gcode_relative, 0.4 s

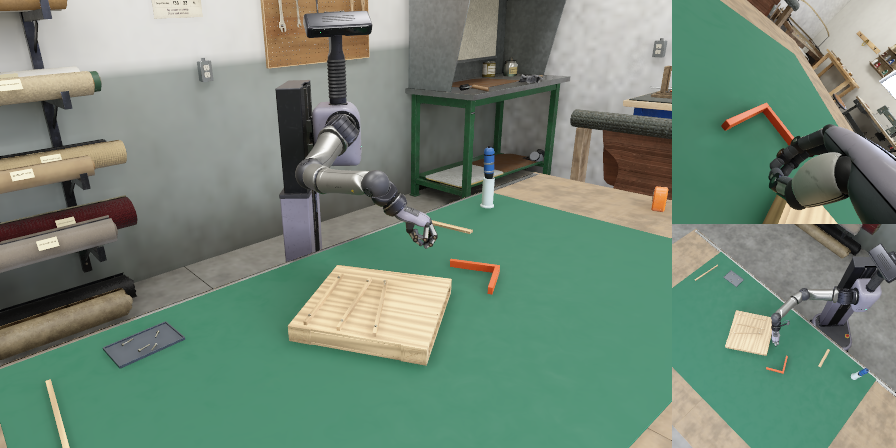R 319 -634 98, 9 6 -99, 98 -15 8, 0, tips 15 40 99, 19 50 104, 5 54 103, -8 33 51. Base. Camera 262 -1897 654, -12 92 -37, 99 11 -4

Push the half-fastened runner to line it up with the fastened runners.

G91 G1 X-1.2 Y-0.3 Z-1.3 A0.1 B-0.1 C0.1 S19.0
